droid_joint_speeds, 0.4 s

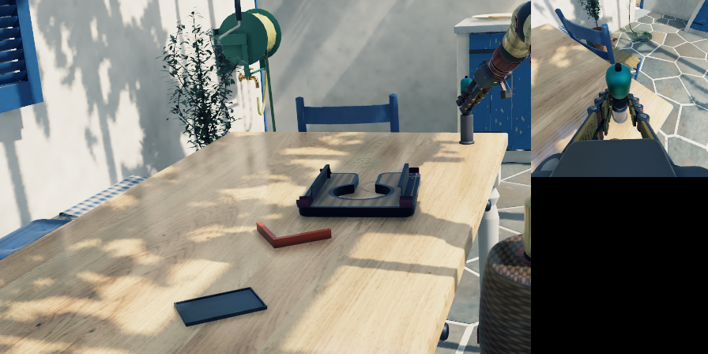R joints 78 28 41 41 46 34 -64, 328 -872 128, 53 -55 -65, -71 -70 1, 30. Torso joints 3. Base. Camera 18 1566 591, 37 -89 -26, -93 -36 -8

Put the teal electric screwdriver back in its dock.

[0.00, 0.01, 0.01, 0.00, 0.01, -0.01, -0.01, 1.00, 0.000, 0.000, 0.000, 0.000]
